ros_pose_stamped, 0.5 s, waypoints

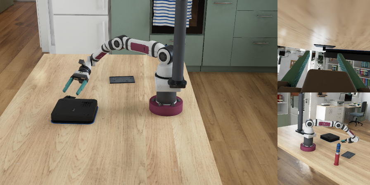R 501 -138 30, 36 84 -42, -92 40 0, 72. Camera 144 1802 893, 0 -91 -41, -100 0 1
pose: {position: {x: 0.5008, y: -0.1379, z: 0.0304}, orientation: {x: -0.463, y: 0.702, z: 0.297, w: 0.452}}
gripper: {position: 0.0722}

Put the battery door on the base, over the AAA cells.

pose: {position: {x: 0.5050, y: -0.1240, z: 0.0466}, orientation: {x: -0.525, y: 0.788, z: 0.179, w: 0.267}}
gripper: {position: 0.0284}
